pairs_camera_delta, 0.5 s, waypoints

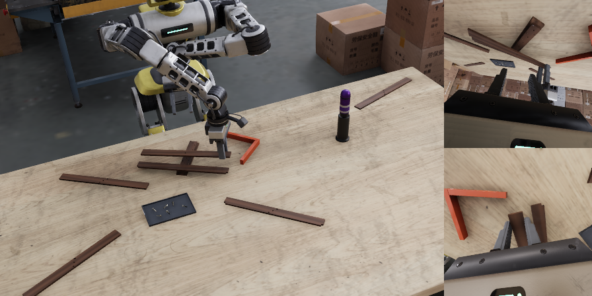R 4 14 1818, 12 80 59, -20 60 -78, 28. L -133 -129 1874, 12 97 -20, 99 -11 3, 46. Base. Camera 1139, -7 -81 -59

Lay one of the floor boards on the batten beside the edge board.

R: position x=-2 y=+20 z=-3 rotation rx=-0.1 ry=+0.0 rz=+0.0 grip=-12 | L: position x=+0 y=+0 z=+0 | base forward=+0 left=+0 turn_left=+0.0
